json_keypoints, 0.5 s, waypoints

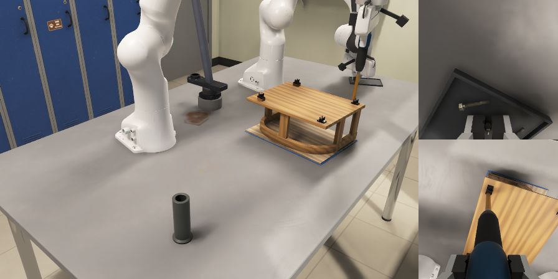R 545 97 339, 2 0 -100, 18 -98 0, 34. L 343 693 16, 0 0 -100, -85 53 0, 6. Camera 939 -1093 620, -58 67 -47, 76 65 0
{"right": {"points": [542.3, 97.3, 459.2, 540.2, 124.0, 339.1, 550.2, 70.7, 339.3]}, "left": {"points": [342.7, 692.9, 136.5, 331.6, 699.9, 16.5, 353.9, 686.1, 16.5]}}

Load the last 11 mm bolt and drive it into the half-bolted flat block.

{"right": {"points": [544.1, 97.3, 460.1, 543.4, 107.2, 340.1, 547.1, 87.3, 340.1]}, "left": {"points": [348.0, 692.8, 136.5, 329.8, 703.4, 16.6, 364.7, 681.4, 16.5]}}
